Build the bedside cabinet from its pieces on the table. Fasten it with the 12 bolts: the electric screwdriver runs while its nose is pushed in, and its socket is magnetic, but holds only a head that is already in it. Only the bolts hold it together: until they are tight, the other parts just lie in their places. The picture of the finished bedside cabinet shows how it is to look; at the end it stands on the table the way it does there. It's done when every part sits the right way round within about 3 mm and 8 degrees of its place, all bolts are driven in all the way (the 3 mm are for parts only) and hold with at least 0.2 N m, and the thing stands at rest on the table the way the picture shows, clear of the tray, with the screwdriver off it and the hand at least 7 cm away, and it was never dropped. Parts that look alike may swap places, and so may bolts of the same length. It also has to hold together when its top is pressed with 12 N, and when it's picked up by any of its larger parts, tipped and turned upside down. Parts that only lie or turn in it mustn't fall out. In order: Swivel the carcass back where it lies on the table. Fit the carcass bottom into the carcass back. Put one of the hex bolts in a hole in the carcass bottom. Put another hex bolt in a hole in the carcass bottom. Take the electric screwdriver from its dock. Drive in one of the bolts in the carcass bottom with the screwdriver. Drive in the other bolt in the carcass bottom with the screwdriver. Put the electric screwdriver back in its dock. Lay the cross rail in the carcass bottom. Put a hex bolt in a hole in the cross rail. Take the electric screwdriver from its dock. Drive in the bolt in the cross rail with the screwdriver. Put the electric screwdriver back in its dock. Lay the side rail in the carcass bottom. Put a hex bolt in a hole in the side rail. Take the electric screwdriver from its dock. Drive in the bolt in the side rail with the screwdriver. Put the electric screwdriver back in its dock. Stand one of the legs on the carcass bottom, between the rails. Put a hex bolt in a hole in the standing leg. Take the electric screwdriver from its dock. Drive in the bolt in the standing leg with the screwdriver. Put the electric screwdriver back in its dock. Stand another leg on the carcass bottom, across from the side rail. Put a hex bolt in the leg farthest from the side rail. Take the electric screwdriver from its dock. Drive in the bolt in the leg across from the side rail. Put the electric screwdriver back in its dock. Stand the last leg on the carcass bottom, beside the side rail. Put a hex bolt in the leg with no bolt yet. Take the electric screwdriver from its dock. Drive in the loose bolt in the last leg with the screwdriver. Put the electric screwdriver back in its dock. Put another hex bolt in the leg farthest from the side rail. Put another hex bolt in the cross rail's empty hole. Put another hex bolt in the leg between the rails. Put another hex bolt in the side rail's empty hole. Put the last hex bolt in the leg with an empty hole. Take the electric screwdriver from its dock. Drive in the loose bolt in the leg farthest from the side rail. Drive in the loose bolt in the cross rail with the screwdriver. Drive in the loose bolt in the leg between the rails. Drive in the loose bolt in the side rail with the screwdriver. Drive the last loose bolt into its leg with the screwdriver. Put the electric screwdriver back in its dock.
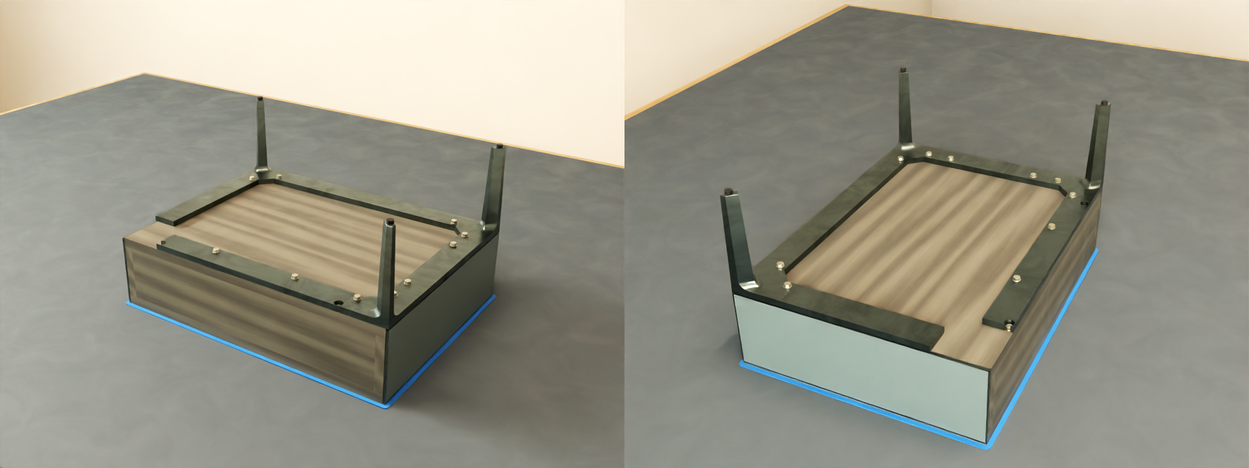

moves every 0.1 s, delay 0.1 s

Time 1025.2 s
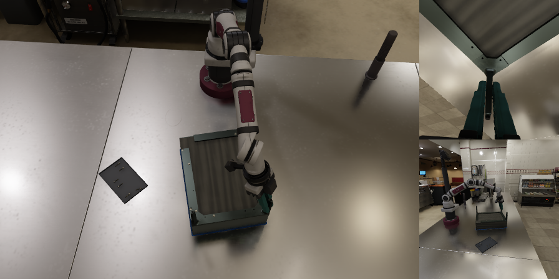C557 R543750351528594481557499582011

hold
hold
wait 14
R500501500500500501514
hold
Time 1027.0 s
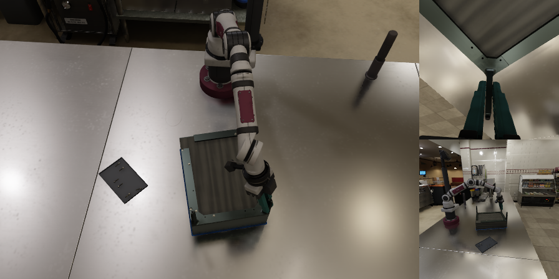C557 R543750351528594481557500582011

R500500499500500500500
hold
hold
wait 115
R499498500
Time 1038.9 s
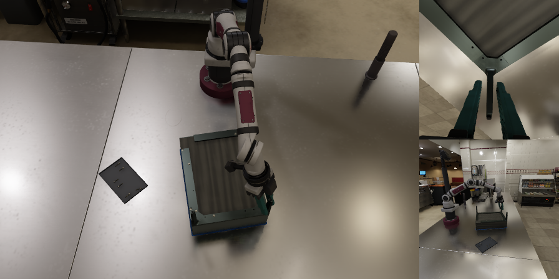C557 R543750351528594481557500582025

R499496500
R497492500
R496487501
R494481502
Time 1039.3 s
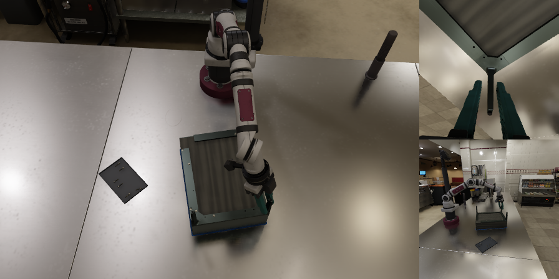C557 R542747351528594481557500582025

R494478503
R493476504
R493475505
R490479505501502500500
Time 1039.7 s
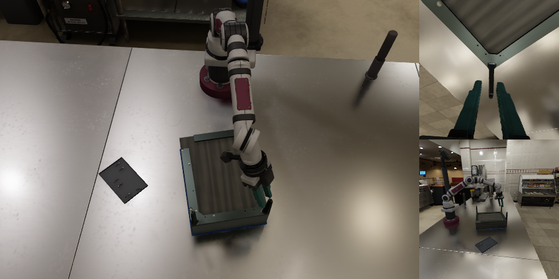C557 R540738352528594480557500582025

R485486503501505500500
R477494501501509501500
R469502501502512501500
R463510501503515501500
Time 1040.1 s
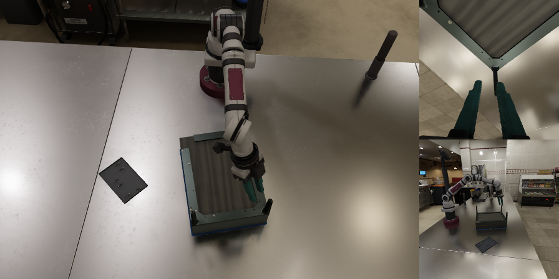C557 R530734353525594479567499575025

R458515501503517502500
R456518501503518502500
R456517502503519502500
R457517503503519502488
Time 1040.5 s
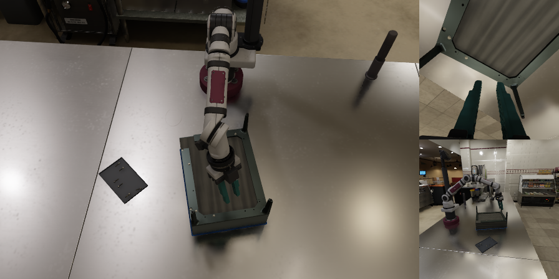C557 R512741354518596477584497555025

R458517505502519502500
R457516507502519502500
R456514510502518502500
R455513512502518502500
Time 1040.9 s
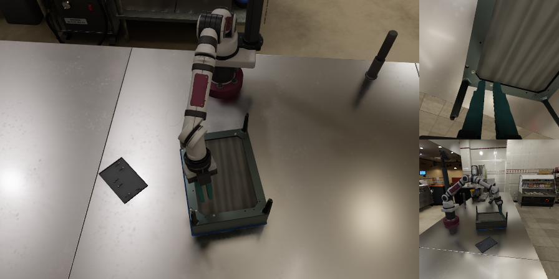C557 R494747357510597477595497531013

R456514513502519502500
R456515514502519502500
R456515515502518501500
R457515516502518501500
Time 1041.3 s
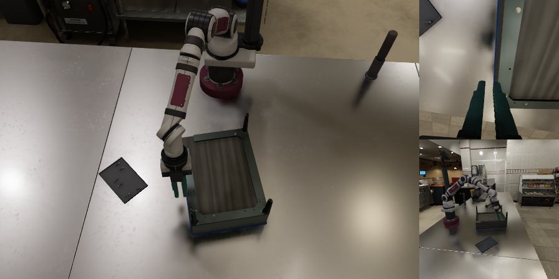C557 R478753362503597477600498507013

R457514518502519502500
R459514520501519502500
R462515522501519501500
R464516523501519501500
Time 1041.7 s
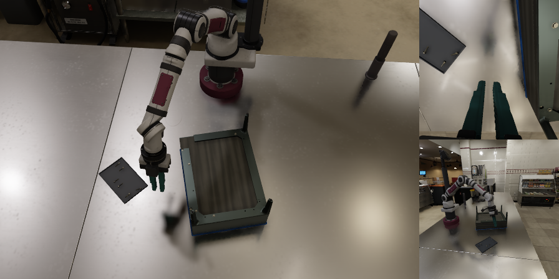C557 R458760371496598479597499477013

R463515525501518501500
R464514527501518501500
R467514529501519501500
R469514529500519501500
